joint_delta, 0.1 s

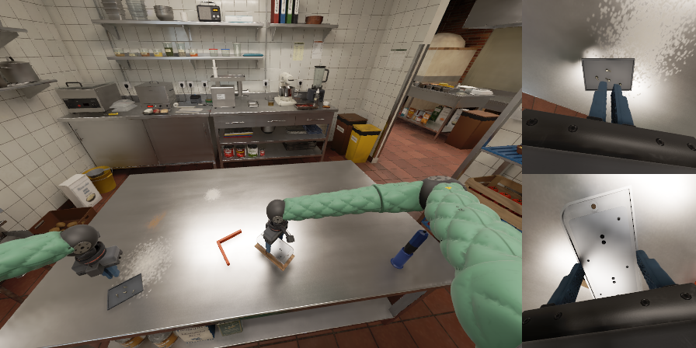R joints 73 45 -102 119 66 -75 -141, 596 -130 828, 0 0 -100, -65 76 0, 78. L joints 90 83 -119 124 73 -66 58, 522 486 867, 0 0 -100, 23 -97 0, 8. Torso joints 757. Camera 149 -8 1533, 81 -11 -58, -13 -99 0

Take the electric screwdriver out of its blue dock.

R503502502503503497500500 L500500500500500500500501
